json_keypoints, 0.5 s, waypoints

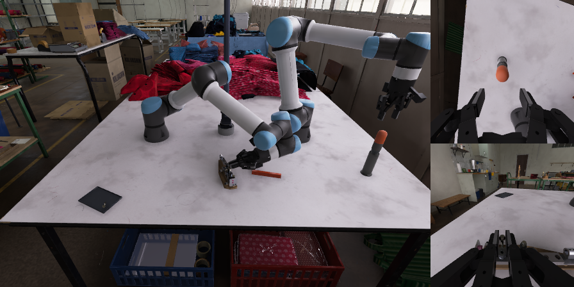R 455 34 90, 26 -94 -21, -96 -27 0, 11. L 395 647 295, 0 0 -100, 26 -97 0, 60. Camera 1267 -17 686, -85 -3 -52, -3 100 -1
{"right": {"points": [423.4, 147.4, 115.2, 469.6, 38.5, 89.5, 439.6, 30.2, 89.6]}, "left": {"points": [394.4, 647.3, 414.6, 405.0, 608.4, 294.6, 384.1, 686.0, 294.5]}}

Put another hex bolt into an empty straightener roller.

{"right": {"points": [422.8, 151.1, 113.0, 468.0, 41.8, 87.9, 439.4, 34.0, 87.9]}, "left": {"points": [394.1, 647.3, 414.1, 404.8, 608.3, 294.2, 383.9, 685.8, 294.0]}}
